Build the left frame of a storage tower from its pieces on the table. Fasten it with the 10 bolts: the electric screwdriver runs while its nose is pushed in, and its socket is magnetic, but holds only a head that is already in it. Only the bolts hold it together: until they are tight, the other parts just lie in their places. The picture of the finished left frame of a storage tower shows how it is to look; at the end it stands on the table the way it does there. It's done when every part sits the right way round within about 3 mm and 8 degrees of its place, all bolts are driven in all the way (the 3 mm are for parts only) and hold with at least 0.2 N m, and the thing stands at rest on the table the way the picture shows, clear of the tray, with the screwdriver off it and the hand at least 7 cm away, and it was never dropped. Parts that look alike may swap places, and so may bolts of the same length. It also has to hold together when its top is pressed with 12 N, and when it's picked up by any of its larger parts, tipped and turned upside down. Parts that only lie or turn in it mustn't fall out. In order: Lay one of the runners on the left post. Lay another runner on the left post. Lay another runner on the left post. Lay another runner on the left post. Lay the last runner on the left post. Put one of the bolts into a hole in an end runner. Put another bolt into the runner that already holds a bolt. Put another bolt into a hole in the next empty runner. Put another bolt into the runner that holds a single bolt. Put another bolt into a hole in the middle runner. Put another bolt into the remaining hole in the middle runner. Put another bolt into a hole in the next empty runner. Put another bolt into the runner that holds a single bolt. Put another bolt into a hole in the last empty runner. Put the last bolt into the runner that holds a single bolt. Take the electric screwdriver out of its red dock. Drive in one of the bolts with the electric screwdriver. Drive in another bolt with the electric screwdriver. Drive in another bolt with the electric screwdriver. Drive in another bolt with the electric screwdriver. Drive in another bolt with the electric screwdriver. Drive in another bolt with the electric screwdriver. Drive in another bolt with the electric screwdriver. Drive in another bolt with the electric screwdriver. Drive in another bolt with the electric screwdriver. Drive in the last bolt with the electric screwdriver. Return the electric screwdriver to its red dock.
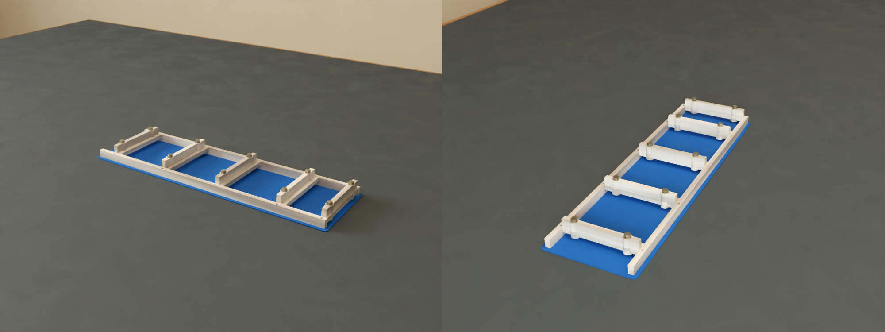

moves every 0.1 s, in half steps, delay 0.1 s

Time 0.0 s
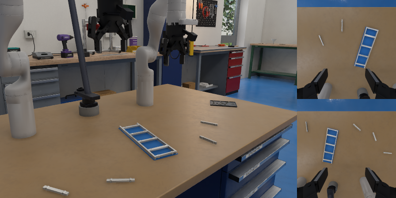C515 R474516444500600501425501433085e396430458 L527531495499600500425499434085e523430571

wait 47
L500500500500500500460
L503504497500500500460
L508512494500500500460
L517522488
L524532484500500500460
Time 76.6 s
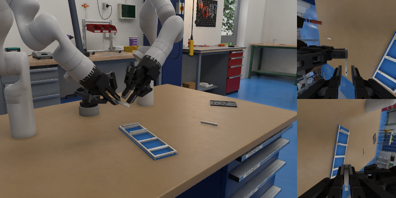C515 R473557458553571546553430547009e387437435 L485554455448571453554570547024e501440540

R501500501503502503500 L522472521
R503498503507510507500 L520474519
R506496503515520514500 L516478515
R506492503522530521500e518492522 L510488510501500501500
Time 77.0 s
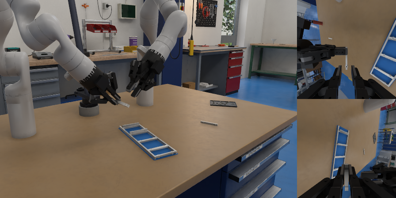C515 R473557458553571546557430543009e388437436 L489548458449571452554570547024e502437545

R509492503525534523500 L506494503
R511492502526536525500
R511492502526536525500
R508492500528538523500
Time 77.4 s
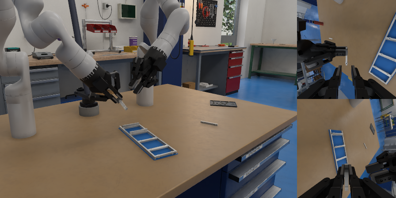C515 R475555459552571547575435515009e391436440 L490546460448571452553570547024e502436547

R508494500528536523500
R508496500526536525500
R510496498526536525500
R508494497526536525500
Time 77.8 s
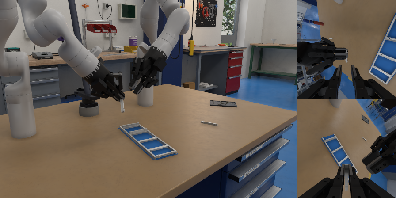C515 R478554459552571547585450481009e394435443 L490547460448571453553570547024e502436547

R510494495526534525500
R510496495526534525500
R510498495528536523500
R510496493528538523500
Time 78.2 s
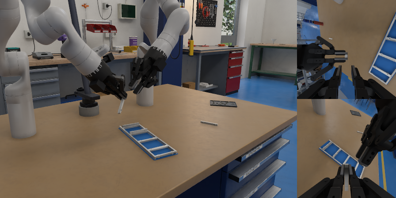C515 R480553458551572547583473451009e396435445 L490547460448571453553570547024e502436547

R510498490526538525500
R508498491526536525500
R507500493528538526500
R507502493529538525500
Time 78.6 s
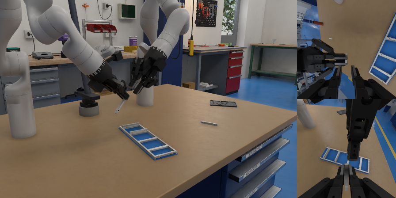C515 R482552456552571547568499427009e399435446 L490547460448571453553570547024e502436547

R507502490529538525500 L499498501
R505504489528538526500
R505504489528538526500
R504504490528538526500 L496502502
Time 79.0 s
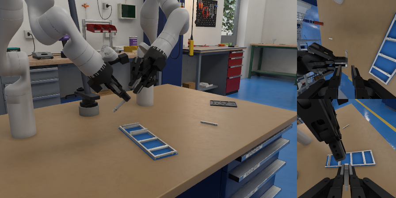C515 R484552453552571547542527413009e401435446 L490546460448571453553570547024e502436547

R502504489530538526500 L493504502
R502504489530538526500 L490504502
R501508490530540526500 L490508499
R500510489532544530500e533504517 L484514496
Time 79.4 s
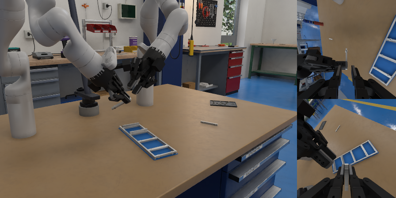C515 R484554451552571548509552415009e404436446 L489547460448571453553570547024e502436547

R498512487535548533500e549506530 L480520495
R498510490535546533500e553508531 L480522489
R497510489532544530500e550510528 L483522486
R497508492526536522500 L487520488
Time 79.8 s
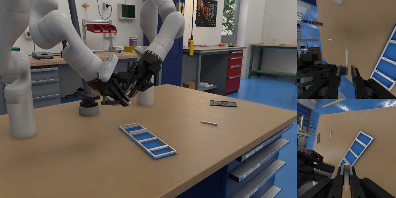C515 R484556448552571548468568434009e413438450 L485551459448571453553570547024e501437544

R498504496519526515500 L490512490
R499504499510514510500 L494506495
hold
L500500500
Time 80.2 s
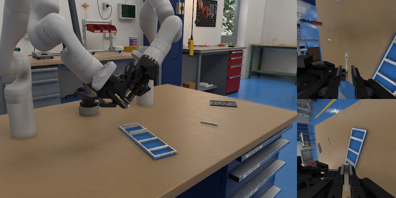C515 R483557446553570548448571453009e417439452 L483554457448571453553570547024e500439542

hold
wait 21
L500502500
L497506497
L496510496499500499500
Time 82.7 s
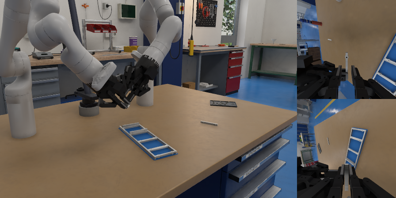C515 R483558446552570548448571453009e417439452 L483554457448571453553570547024e500439542

L493512493
L493510493
L493508493
L494506495
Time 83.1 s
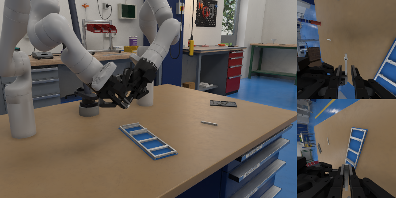C515 R483558446552570548448571453009e417439452 L482556455449571452554570547024e500440540

hold
hold
hold
L501498499501500499476
hold
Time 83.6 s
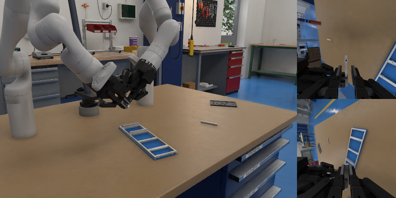C515 R483558446552570548448571453009e417439452 L481557455449571452554570547024e500441539

L500498500500500500500
hold
hold
hold
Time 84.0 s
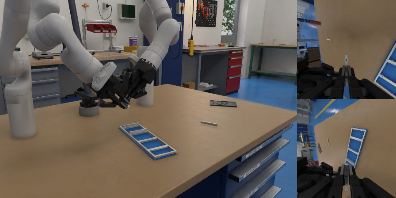C515 R483558446552570548448571453009e417439452 L481557455449572453554570547004e500440539

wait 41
R500500500500500500517
hold
hold
R500500500
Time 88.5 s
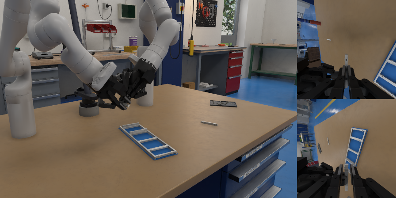C515 R483558446552570548448571453027e417439452 L481557455449572453554570547004e500440539

hold
R497496497 L503498500
R494490495 L504494501
R488484486 L507492504499500499500
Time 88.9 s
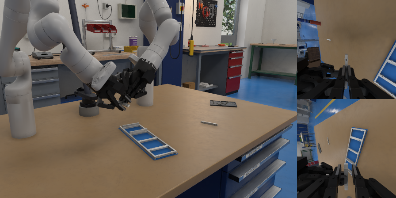C515 R483557446552570548448571453026e417439452 L481557455449572453554570547004e500440539

R480484484497498500503 L509492508498502496500
R470486477493494499503 L512494511498508493500e492494509
R460490473487490499503 L513498512498512487500
R447498466483484501494 L515506514497518480500
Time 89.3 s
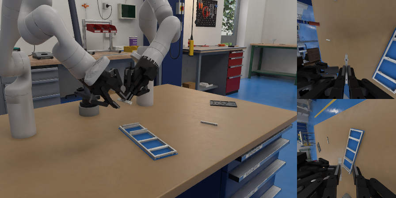C515 R478554442552572547449570449029e414437453 L484555457450573453558568544004e499439541

R437506462479478499500 L516510512494526475500
R428518457472472498500 L519516512492532471500
R421528459467468500500 L519524512493536466500
R417534454465464502500 L517530511495540465500
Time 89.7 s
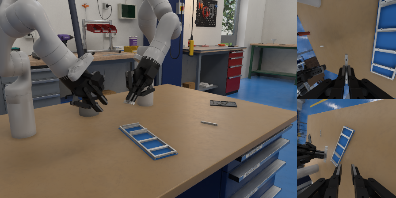C515 R466555435546578543459561433024e409435453 L487557459455579458575559530004e498439542

R412536450465462502500 L517532508495542465500
R411538452466460504500 L519532509496542466500
R409540453468460505500 L516530509498544468500
R411540455469458507500 L516530509500546467500
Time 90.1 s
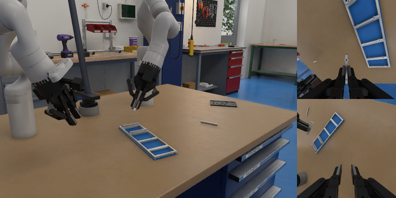C515 R445564424534589531484538409024e405434452 L491564461466588468594535498004e495440540

R411538452469458509500 L519530509500546467500
R411538455471456511500 L519530509502546472500e475516480
R412538456473456511500 L517528508503548473500
R411538455475456512500 L516532512505550474500
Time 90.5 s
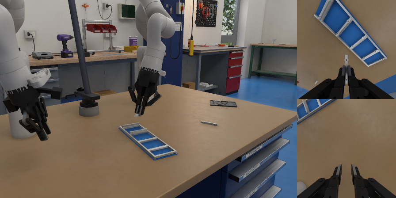C515 R426572415520596520513518402024e402434449 L494570463477595478592514465004e491443536

R411536455475456512500 L516530509505550474500
R415538459476458513500 L514530511506548476500
R425540463481460515500 L514528511509548478500
R437540471485466513500 L516532509509546481500
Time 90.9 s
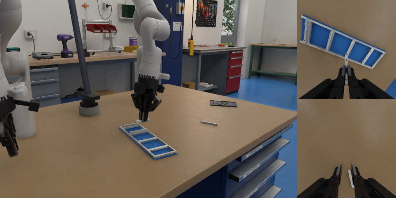C515 R407580406508599508542504410024e399435445 L498577465488599489575501434004e488447531

R448538473488474510500 L514534508509540484500
R463534478492482509500 L512536508510532487500e481526474
R475530485493488507500 L510536507507526490500
R487522490496492504500 L507536504504518493500
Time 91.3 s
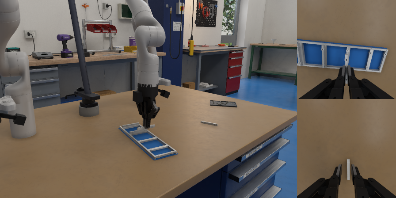C515 R397588401500600502558501419024e399438438 L500584467497600498553499415004e485452526

R494514497 L504532501503510497500
R499506499 L501528501501506499500
L501524501
L499518501
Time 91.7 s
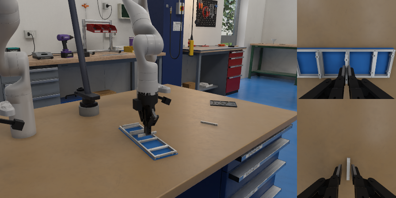C515 R396591400499600500560501420024e399440435 L501591467500600500546500411004e484456521

L500510500
hold
hold
hold
L500500500
